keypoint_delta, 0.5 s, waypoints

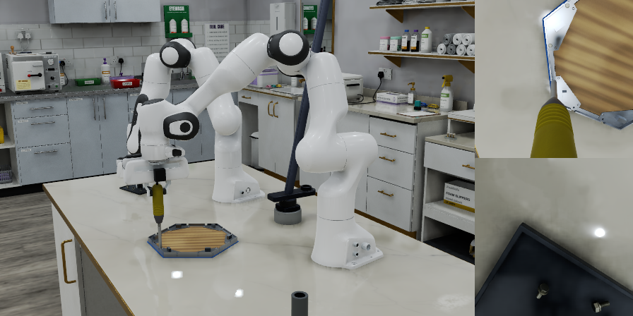R -437 683 2380, 0 100 0, -99 0 16, 7. L -258 503 1683, 0 100 1, 93 0 37, 34. Camera 707, 0 23 97, 100 2 0

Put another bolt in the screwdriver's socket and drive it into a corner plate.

R500500488508500499492500501 L500504500494500498506500502
